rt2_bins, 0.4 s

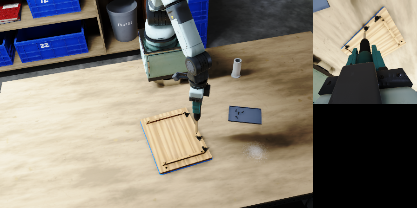R 453 26 199, 0 0 -100, 90 -43 0, 36. Camera 1352 -247 1173, -70 9 -71, 18 98 -6

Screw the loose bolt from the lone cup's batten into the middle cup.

0 131 129 123 128 128 128 255
